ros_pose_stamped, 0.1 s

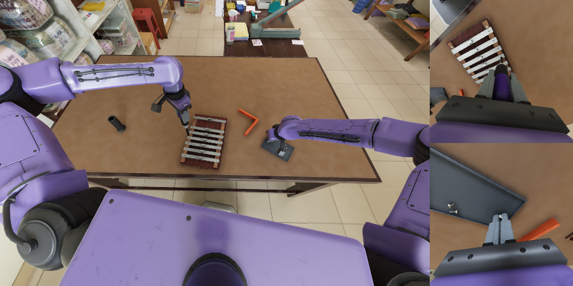R 545 -199 19, 30 8 -95, -25 97 0, 6. L 471 215 198, 1 -1 -100, 59 81 0, 31. Base. Camera 114 12 679, 47 9 -88, 19 -98 0
right_pose: {position: {x: 0.5451, y: -0.1993, z: 0.0190}, orientation: {x: -0.125, y: 0.979, z: 0.022, w: 0.157}}
right_gripper: {position: 0.0059}
left_pose: {position: {x: 0.4710, y: 0.2155, z: 0.1978}, orientation: {x: 0.307, y: 0.952, z: -0.003, w: 0.008}}
left_gripper: {position: 0.0310}
base: {forward: 0.0000, left: 0.0000, turn_left: 0.000}

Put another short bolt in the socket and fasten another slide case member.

right_pose: {position: {x: 0.5414, y: -0.2000, z: 0.0250}, orientation: {x: -0.125, y: 0.979, z: 0.022, w: 0.157}}
right_gripper: {position: 0.0003}
left_pose: {position: {x: 0.4710, y: 0.2155, z: 0.1985}, orientation: {x: 0.307, y: 0.952, z: -0.003, w: 0.008}}
left_gripper: {position: 0.0209}
